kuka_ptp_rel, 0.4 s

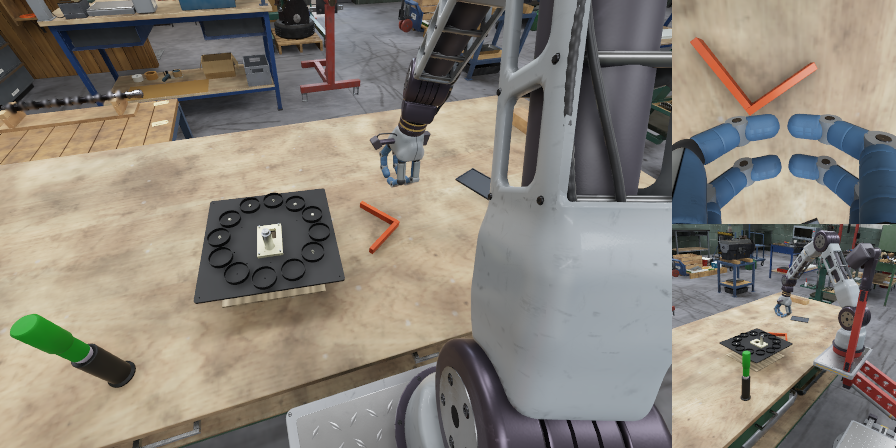R joints 17 33 109 9 35 -26, 810 -137 141, 9 7 -99, 99 3 10, 5, tips 19 -11 131, 18 11 131, -18 11 131, -18 -10 130. Torso joints 405. Base. Head -16 48. Camera 289 168 614, 64 -18 -74, -27 -96 0

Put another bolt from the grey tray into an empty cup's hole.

PTP_REL {A1 8.00, A2 4.58, A3 -6.09, A4 -0.04, A5 -0.25, A6 15.70}
GRIP(5.1)
